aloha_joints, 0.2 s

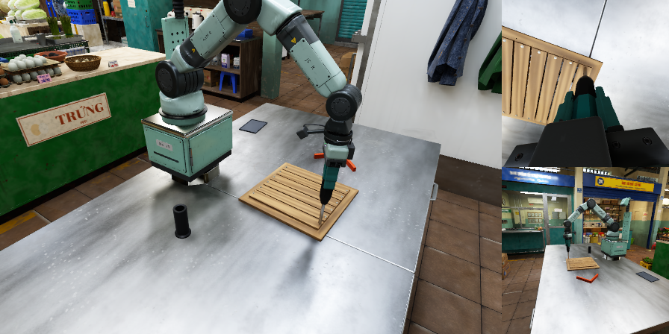R joints 6 45 8 91 -8 45 -20, 536 -36 188, 0 0 -100, 44 -90 0, 32. Camera 711 -725 649, -45 72 -53, 84 54 2
[0.111, 0.778, 0.148, 1.590, -0.145, 0.785, -0.354, 0.34]

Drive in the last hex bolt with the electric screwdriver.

[0.110, 0.781, 0.146, 1.600, -0.146, 0.768, -0.351, 0.23]
